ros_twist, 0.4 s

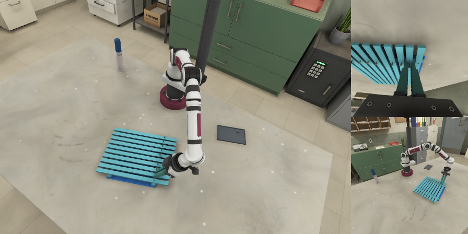R 450 204 40, 18 -50 -85, 94 34 0, 6. Camera 809 435 902, -59 -30 -75, -54 84 9

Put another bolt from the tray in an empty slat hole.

twist: {linear: {x: 0.000, y: 0.000, z: 0.000}, angular: {x: 0.00, y: 0.00, z: 0.00}}
gripper: {position: 0.021}
